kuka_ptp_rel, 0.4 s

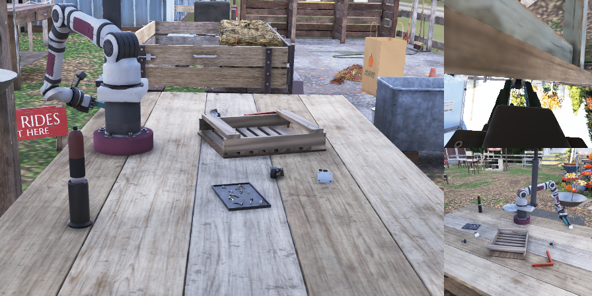R joints -134 72 89 -103 85 -46, -110 443 17, 73 59 -35, -63 78 0, 23. Camera 271 -1607 475, 1 96 -28, 100 0 2

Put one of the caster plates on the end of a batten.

PTP_REL {A1 0.34, A2 0.16, A3 0.00, A4 -0.29, A5 -0.19, A6 0.22}
